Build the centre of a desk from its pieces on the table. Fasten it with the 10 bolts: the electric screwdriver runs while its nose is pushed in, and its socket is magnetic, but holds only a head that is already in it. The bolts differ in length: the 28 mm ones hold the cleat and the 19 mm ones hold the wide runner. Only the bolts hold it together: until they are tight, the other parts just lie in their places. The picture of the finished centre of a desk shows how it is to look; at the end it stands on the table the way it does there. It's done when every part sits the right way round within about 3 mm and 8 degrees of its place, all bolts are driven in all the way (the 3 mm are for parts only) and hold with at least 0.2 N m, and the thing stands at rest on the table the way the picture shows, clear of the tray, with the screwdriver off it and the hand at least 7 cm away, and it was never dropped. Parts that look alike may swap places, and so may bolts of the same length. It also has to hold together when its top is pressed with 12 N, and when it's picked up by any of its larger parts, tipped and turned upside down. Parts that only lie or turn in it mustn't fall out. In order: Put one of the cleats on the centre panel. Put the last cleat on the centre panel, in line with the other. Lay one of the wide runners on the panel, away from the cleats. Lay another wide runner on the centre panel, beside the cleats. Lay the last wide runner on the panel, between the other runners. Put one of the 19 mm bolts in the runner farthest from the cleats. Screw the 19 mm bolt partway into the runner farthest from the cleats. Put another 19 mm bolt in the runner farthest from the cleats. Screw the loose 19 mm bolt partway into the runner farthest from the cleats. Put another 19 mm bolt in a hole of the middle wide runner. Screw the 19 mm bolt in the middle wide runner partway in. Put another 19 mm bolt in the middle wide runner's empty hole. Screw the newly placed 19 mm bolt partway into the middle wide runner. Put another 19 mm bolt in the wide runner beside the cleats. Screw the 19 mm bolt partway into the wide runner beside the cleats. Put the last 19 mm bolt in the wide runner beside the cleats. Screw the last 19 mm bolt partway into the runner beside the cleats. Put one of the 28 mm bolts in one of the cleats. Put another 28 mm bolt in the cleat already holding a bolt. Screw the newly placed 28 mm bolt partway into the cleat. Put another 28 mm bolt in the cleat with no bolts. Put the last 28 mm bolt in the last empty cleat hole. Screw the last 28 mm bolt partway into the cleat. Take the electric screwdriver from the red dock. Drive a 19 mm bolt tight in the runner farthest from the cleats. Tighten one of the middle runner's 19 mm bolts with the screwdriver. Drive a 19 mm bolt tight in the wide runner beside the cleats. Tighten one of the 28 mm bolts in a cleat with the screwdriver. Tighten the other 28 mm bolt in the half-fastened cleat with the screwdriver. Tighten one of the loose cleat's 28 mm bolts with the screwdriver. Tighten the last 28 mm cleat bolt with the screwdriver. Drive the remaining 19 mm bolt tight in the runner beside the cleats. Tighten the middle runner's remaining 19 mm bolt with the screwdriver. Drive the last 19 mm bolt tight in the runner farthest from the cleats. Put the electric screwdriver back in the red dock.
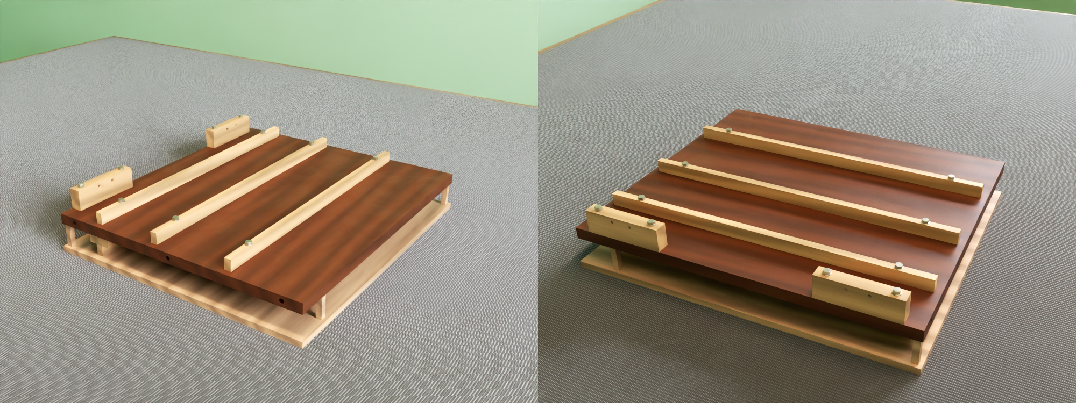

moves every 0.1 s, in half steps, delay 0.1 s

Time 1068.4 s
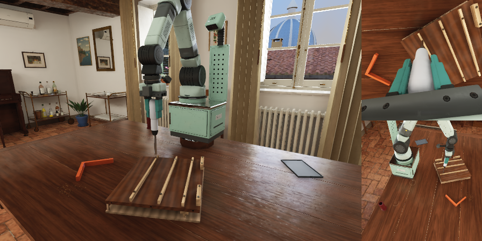C514 R470544441501600502589500454034e494424488

R500508500
R500508500
R500506500
R500506500
R501508502
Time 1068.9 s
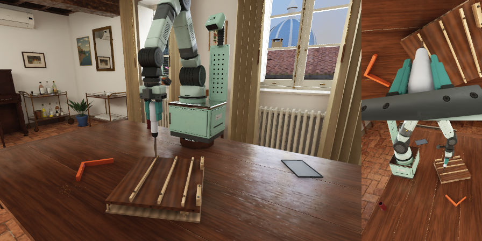C514 R470546441501600502589500454034e493424486

hold
hold
hold
R500506500
hold
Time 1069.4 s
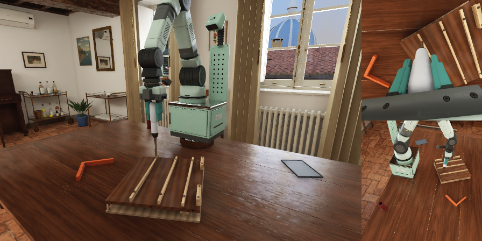C514 R470547441502600503589500454034e493425486

hold
hold
R500506500
hold
R501506502
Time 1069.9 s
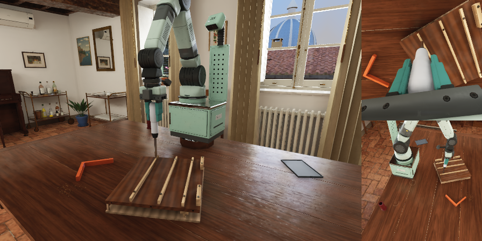C514 R470547441501600502589500454034e492425486

hold
hold
hold
R499508503
hold
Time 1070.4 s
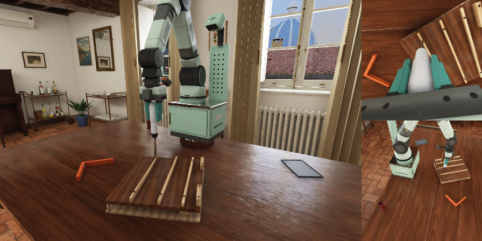C514 R470547441500600502589501454034e493425486

hold
R501506497
hold
hold
R501506502
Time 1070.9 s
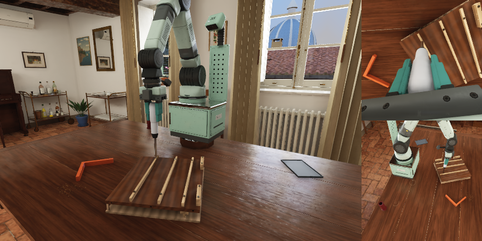C514 R470547441501600502589500454034e492425485

hold
hold
R501506502
hold
hold
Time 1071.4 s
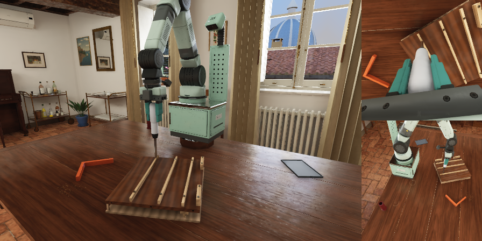C514 R470548441501600502589500454034e492425485

R500506500
hold
R501506502
hold
R501506502
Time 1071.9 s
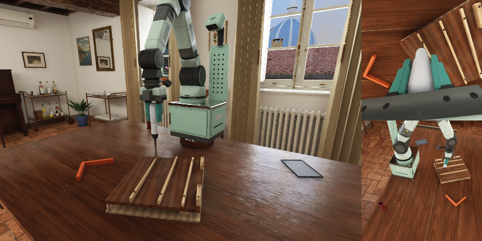C514 R470548441501600502589500454034e492425485

hold
R500508500
hold
hold
hold
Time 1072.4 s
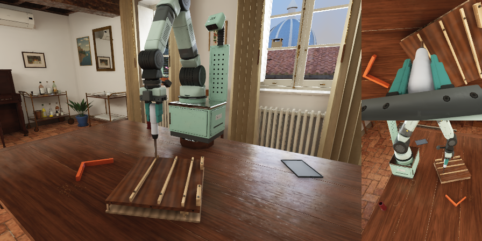C514 R470548441501600502589500454034e492425485

hold
hold
R501506502
hold
R501508502
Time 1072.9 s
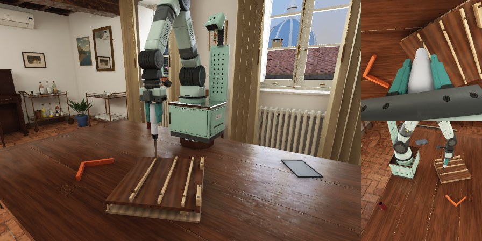C514 R470548441501600502589500454034e492425485

hold
hold
hold
hold
hold
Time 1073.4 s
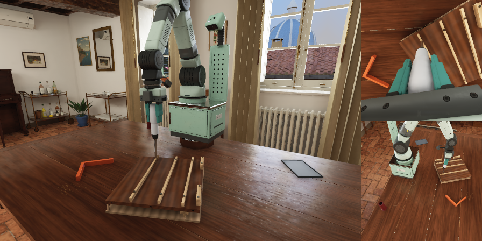C514 R470548441501600502589500454034e492425485

hold
hold
hold
R501508502
hold
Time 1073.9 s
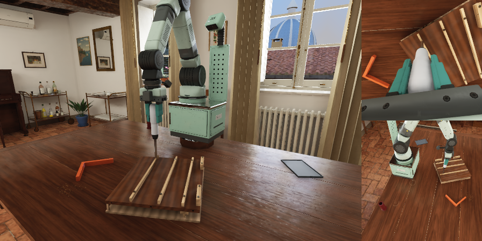C514 R470549441501600502589500454034e492425485

hold
hold
hold
hold
hold
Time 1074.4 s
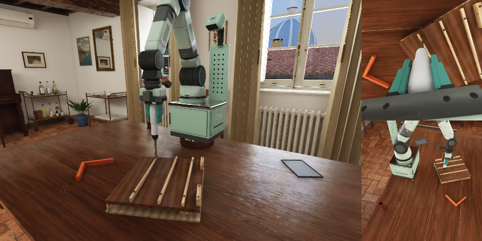C514 R470549441501600502589500454034e492425485

hold
R500508500
hold
R501506502
hold
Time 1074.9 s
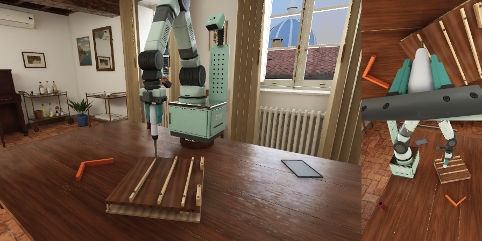C514 R470549441501600502589500454034e492426484

hold
hold
hold
R501508502
hold
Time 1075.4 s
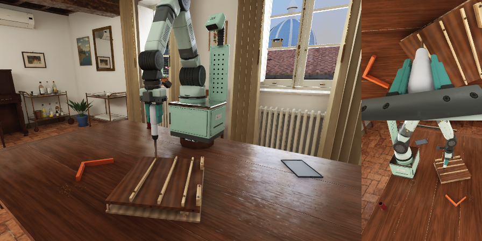C514 R470549441501600502589500454034e492426484

hold
hold
hold
hold
hold
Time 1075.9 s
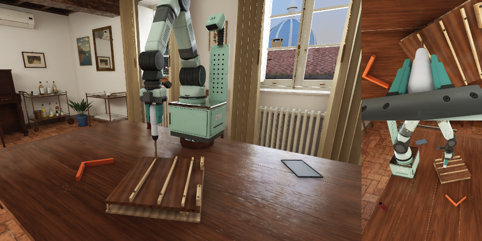C514 R470549441501600502589500455034e492426484

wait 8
R501508502
hold
hold
R499506503
hold
hold
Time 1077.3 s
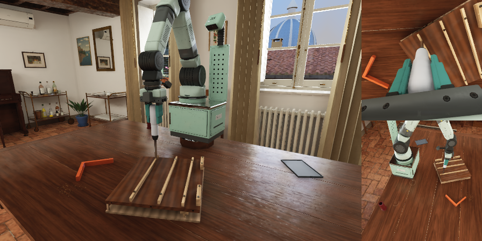C514 R470549441501600502589500454034e492426484

hold
hold
R501508502
hold
hold
hold
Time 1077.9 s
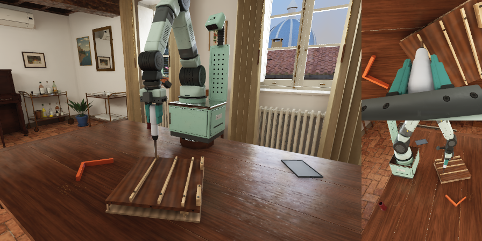C514 R470549441501600502589500454034e492426484

hold
hold
hold
hold
hold
R501506502
hold
hold
hold
hold
hold
hold
R501508502
hold
hold
R501506502
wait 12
R501500502
R501494502
R501492502
R498494501
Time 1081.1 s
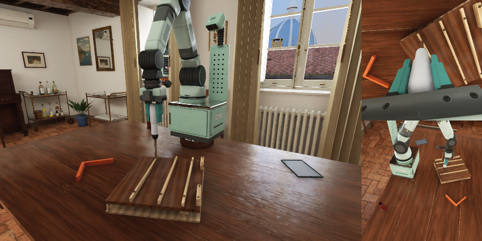C514 R470548441501600502589500454034e492425485

hold
R500494500
hold
hold
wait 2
R500502500
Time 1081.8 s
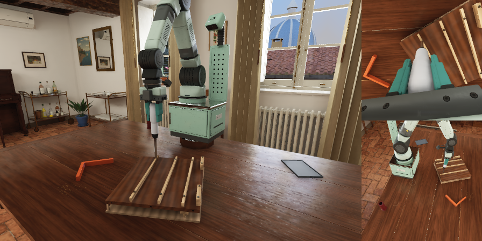C514 R470548441501600502589500454034e492425485

R500506500
R501508502
R500506500
R500508500
hold
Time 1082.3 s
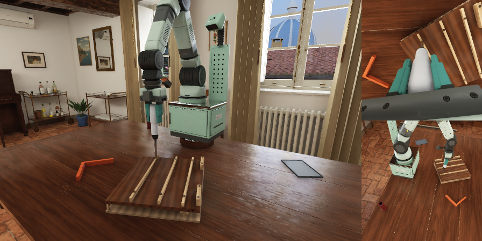C514 R470549441501600502589500454034e492425485

hold
hold
R501506502
hold
hold
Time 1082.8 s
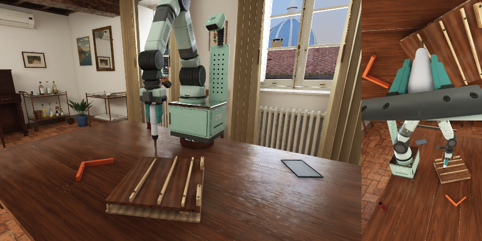C514 R470549441501600502589500454034e492426484

hold
R501506502
hold
hold
R501508502
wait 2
